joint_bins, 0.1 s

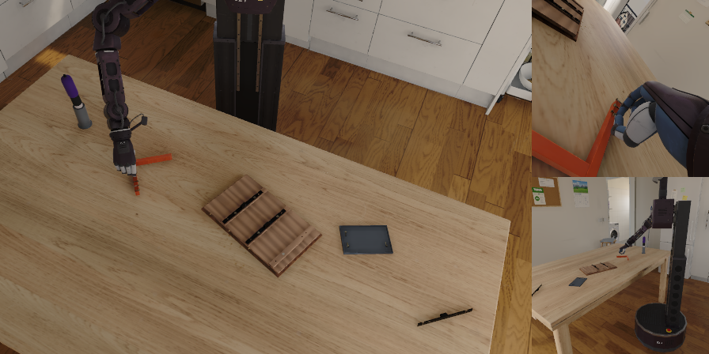R joints 32 57 -75 67 -35 3 106, 478 -348 36, 15 5 -99, 95 27 16, 0, tips 15 34 90, 16 44 91, 5 38 53, -9 36 47, -18 35 43. Torso joints 791. Base. Camera 1392 -1 1208, -62 4 -79, 0 100 6

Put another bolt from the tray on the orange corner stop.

127 127 130 126 128 129 127 0 128 128 128 128 128 128 128 128 128 128 128 128 128 128 128 128 128 128 128
